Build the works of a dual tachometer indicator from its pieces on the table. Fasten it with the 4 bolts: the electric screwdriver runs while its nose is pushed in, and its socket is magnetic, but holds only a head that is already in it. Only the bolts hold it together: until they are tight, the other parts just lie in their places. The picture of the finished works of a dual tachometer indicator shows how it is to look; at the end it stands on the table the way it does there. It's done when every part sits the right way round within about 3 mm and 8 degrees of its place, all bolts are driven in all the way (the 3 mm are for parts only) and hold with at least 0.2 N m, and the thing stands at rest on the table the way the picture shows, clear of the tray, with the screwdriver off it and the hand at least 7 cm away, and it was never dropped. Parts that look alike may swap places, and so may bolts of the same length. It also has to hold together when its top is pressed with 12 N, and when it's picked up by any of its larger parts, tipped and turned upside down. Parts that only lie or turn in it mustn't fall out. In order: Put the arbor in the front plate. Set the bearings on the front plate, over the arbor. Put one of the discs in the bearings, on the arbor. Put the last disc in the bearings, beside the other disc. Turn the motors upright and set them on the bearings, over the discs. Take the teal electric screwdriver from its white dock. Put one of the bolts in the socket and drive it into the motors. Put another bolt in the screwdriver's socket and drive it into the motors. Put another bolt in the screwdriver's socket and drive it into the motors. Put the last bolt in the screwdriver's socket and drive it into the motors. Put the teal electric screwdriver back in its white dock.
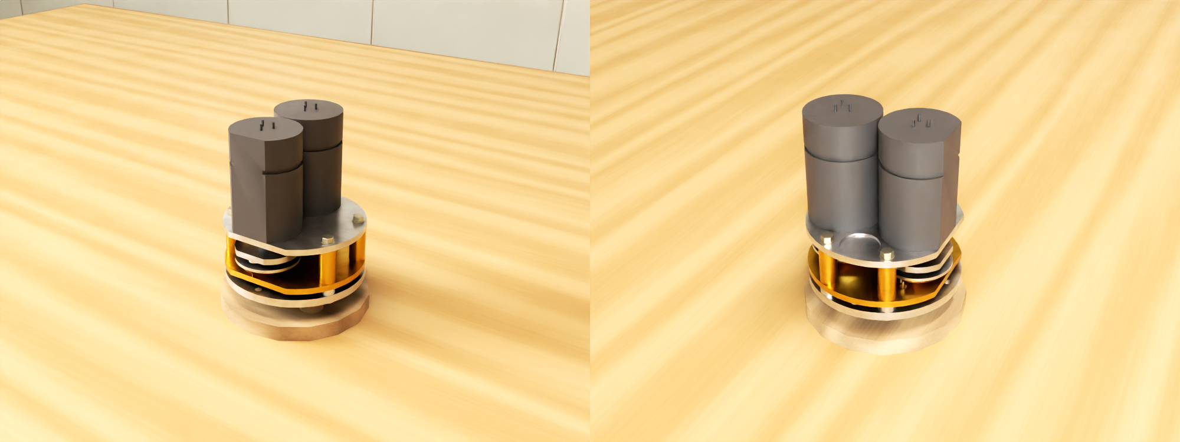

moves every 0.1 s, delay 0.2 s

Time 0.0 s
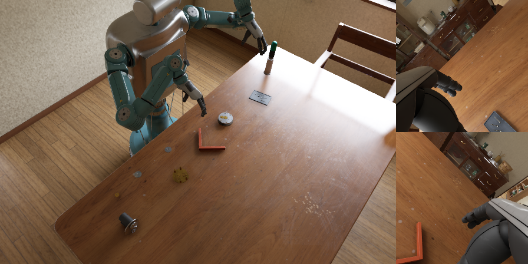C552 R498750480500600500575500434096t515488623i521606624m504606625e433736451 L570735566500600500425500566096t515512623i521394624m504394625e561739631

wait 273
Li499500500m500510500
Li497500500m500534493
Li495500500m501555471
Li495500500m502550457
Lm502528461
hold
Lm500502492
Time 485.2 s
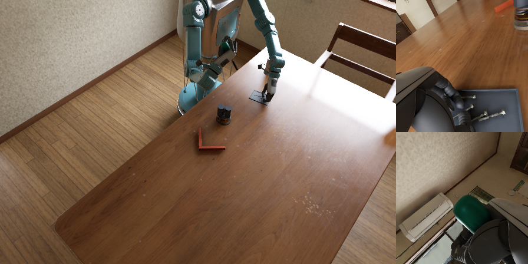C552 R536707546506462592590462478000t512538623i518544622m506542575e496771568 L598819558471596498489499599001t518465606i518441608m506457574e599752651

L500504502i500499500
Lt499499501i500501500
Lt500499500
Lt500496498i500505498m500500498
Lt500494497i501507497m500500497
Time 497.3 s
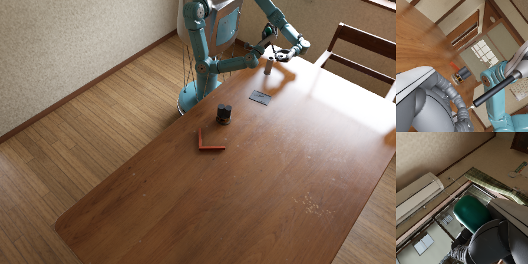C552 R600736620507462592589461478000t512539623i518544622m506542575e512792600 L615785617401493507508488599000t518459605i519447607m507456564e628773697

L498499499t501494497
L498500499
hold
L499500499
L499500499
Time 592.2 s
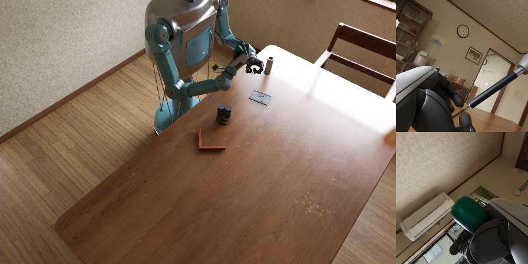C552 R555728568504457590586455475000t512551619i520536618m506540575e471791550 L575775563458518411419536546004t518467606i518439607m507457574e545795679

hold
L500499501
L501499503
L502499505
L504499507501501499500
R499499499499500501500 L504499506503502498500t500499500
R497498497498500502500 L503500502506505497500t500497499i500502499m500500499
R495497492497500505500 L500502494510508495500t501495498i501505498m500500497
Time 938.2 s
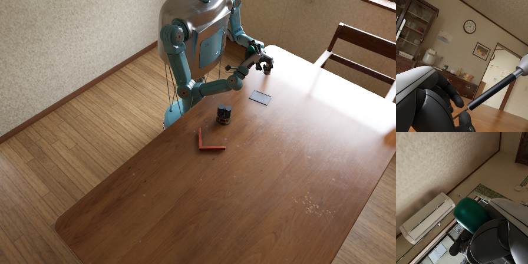C552 R569728570500454589587457477000t510552618i520534617m506541575e487793552 L589775568461524411417532546003t518466606i518439608m506457571e563793686

hold
hold
Lm500499501
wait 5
L501500503
L503499507
L505497512
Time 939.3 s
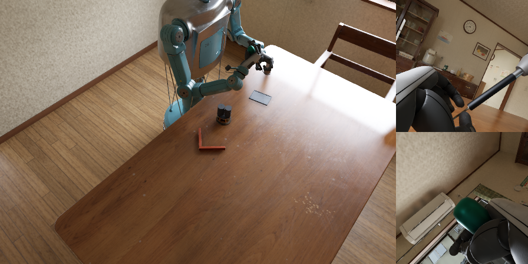C552 R569728570500453589587457477000t510552618i520535617m506541575e487793552 L589775568461524411417532546003t518466606i518439608m506456574e563793687

L506495514
L506495515
L505496514
L504497510
L503499506
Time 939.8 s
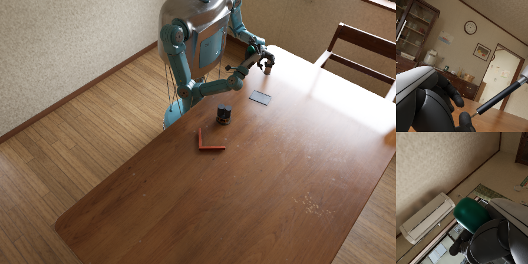C552 R569728570500454589587457477000t510552618i520535617m506541575e487793552 L592773575461524411417532546003t518466606i518439608m506456574e567789694

hold
L500500501
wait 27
Ri502491494
hold
hold
hold
hold
hold
B500499500
B500498500
B501497500
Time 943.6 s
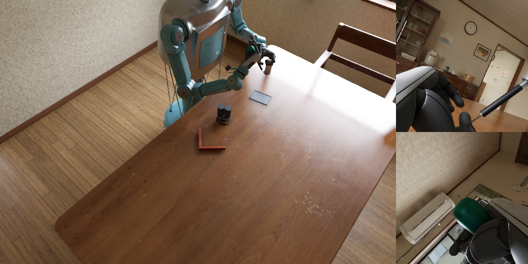C552 R569728570500454589587457477000t510552618i520534617m506541575e487793552 L593773577461524411417532546003t518466606i518439608m506456574e568788696

B501496500
B501495500
B501495500
B501494500
B501494500
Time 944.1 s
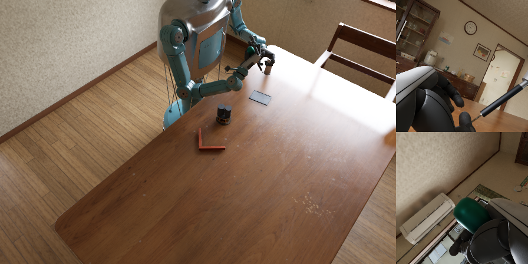C552 R568728568500453589587457477000t510552618i520534617m506541575e486793550 L592773575461524411417532546003t518466606i518439608m506456574e567788694

B501493499
B502492499
B502492500
Ri502492495 B502491500
B501491500
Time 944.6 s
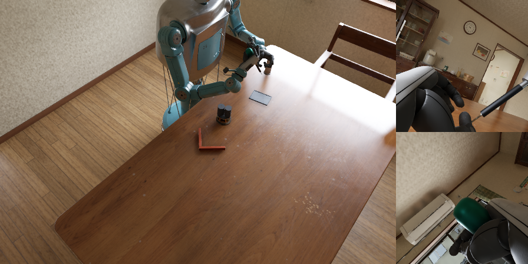C552 R566728565500454589587457477000t510552618i520534617m506541575e484793547 L590773571460524411417532546003t518466606i518439608m506456574e565788690

B502490500
B502490500
B502490500
B502490499
B502490499
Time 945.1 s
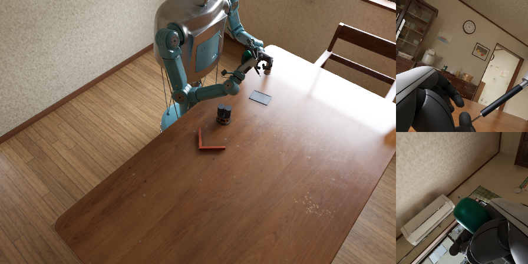C552 R564728560500453589587457477000t510552618i520535617m506541575e481793542 L587773567460524411417532546003t518466606i518439608m506456574e562788686

B502489500
B502489500
B502489500
B502490500
B502490500
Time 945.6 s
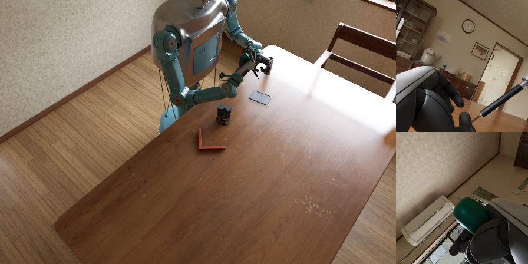C552 R560728555500453589587457477000t510552618i520535617m506541575e478793537 L584773562460524411417532546003t518466606i518439608m506456574e559788680

B502490499
B502490499
B502490500
B502491500
B501492500
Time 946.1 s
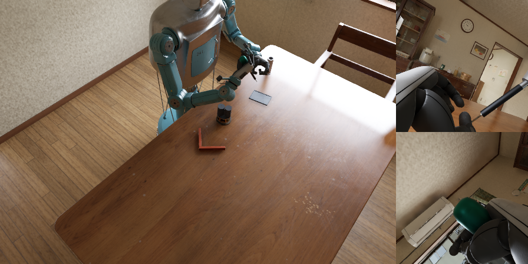C552 R558728550500453589587457477000t510552618i520535617m506541575e475793532 L581773557460524412417532546003t518466606i518439608m506456574e556788675

B501492500
B501492500
B502493500
B502494500
B501495500
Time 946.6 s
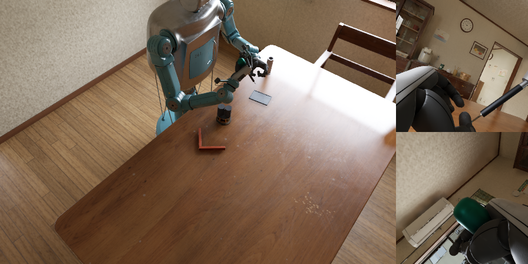C552 R555728546500453589587457477000t510552618i520535617m506541575e473793528 L579773553460524412417532546003t518466606i518439608m506456574e554788672

B500495499
B500496499
B501497500
B501498500
B501498500
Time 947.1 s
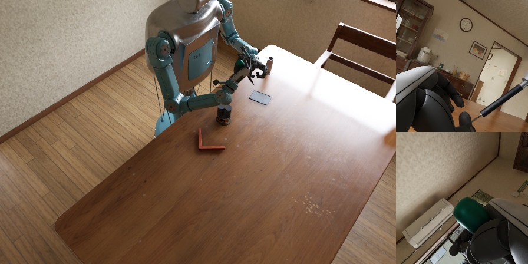C552 R554728544501453589587457477000t510552618i520535617m506541575e471793526 L577773550460524412417532546003t518466606i518439608m506456574e553788670

hold
hold
B500499500
hold
B500498500
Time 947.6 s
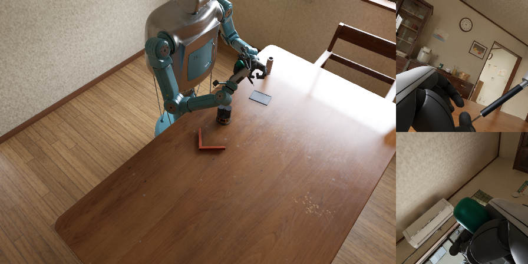C552 R554728543501454589587457477000t510552618i520535617m506541575e471793526 L577773550460524412417532546003t518466606i518439608m506456574e553788669

B500496500
B501495500
B501495500
B501495500
B501494500
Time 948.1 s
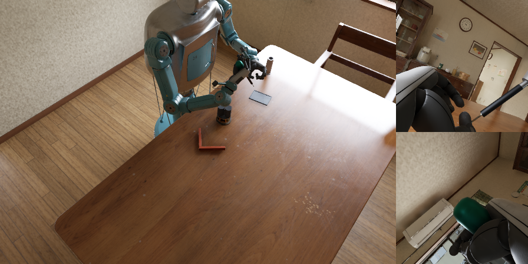C552 R552728541500453589587457477000t510552618i520535617m506541575e470793524 L576773548460524412417532546003t518466606i518439608m506456574e552788667

B502493500
B502492500
B501492499
B501492499
B502491500
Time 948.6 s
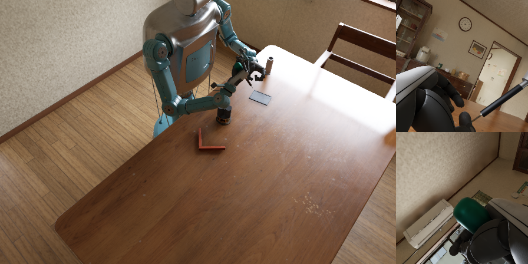C552 R551728538501453589587457477000t510552618i520535617m506541575e468793521 L574773545460524412417532546003t518466606i518439608m506456574e550788664

B502490500
B502490500
B502490500
B502490500
B502490499
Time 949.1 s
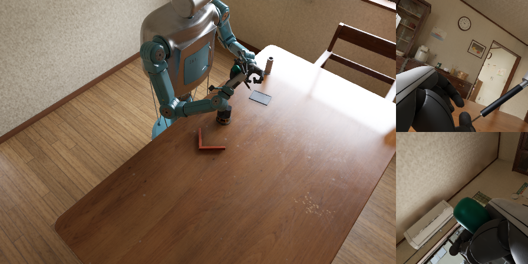C552 R548728534501453589587457477000t510552618i520535617m506541575e465793516 L571773540460524412417532546003t518466606i518439608m506456574e547788659

B502489499
B502489500
B502489500
B502490500
B502490500
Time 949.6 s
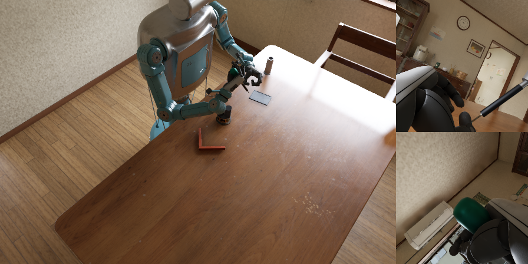C552 R545728528501453589587457476000t510552618i520535617m506541575e462793511 L568773535460524412417532546003t518466606i518439608m506456574e544788654

B502490500
B502490499
B502490499
B502491500
B501491500
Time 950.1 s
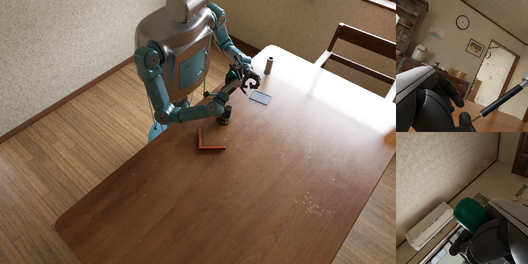C552 R542728523501453589587457476000t510552618i520535617m506541575e459793506 L566773530460524412418532547003t518466606i518439608m506456574e541788649

Ri502491494 B501492500
B502493500
B502493500
B501493500
B501494500
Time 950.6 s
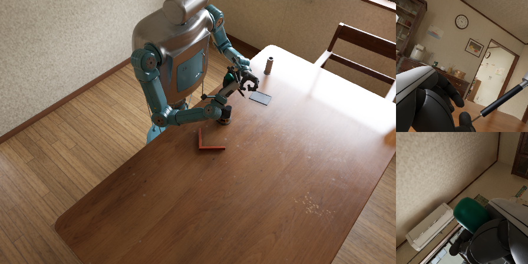C552 R540728520501454589587457476000t510552618i520534617m506541575e457793502 L563773526460524412418532547003t518466606i518439608m506456574e539788645

B501495500
B501496500
B500497500
B500498499
B500498500
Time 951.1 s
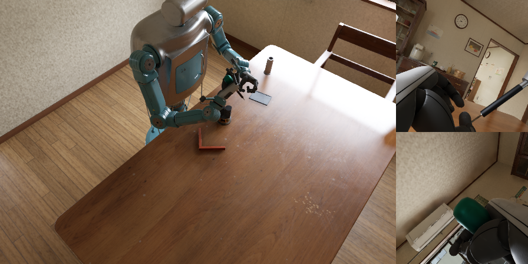C552 R538728517501453589587457476000t510552618i520534617m506541575e456793500 L562773524460524412418532547003t518466606i518439608m506456574e538788643

hold
hold
B501499499
B501498499
B501496500
